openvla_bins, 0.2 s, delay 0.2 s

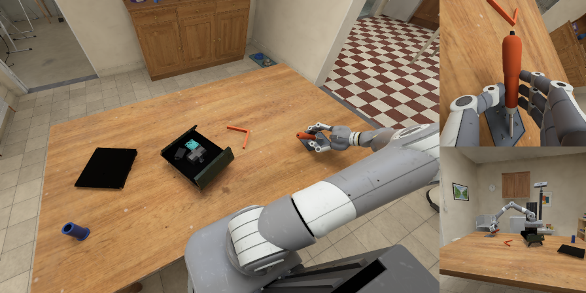R 466 -50 920, -57 -10 81, 13 -99 -2, 23, tips 0 -26 175, 30 19 178, 0 20 178, -30 21 178. Base. Camera 775, 0 -62 -79

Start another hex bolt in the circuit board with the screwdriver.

134 126 130 130 129 129 13 128 128 128 128 128 128 128 128 128 128 128 128 128 128 128
